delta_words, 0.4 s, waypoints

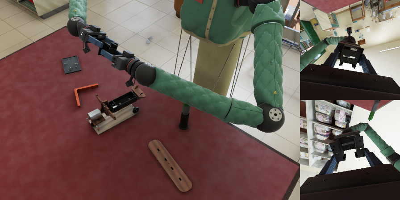R -176 672 920, 76 0 -65, 56 50 66, 82. L -168 694 894, -74 1 67, -58 -49 -65, 64. Camera 1057, 0 74 67, 100 0 0

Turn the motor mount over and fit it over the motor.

R right 1 close 11 L left 3 away 5 tipaway 0
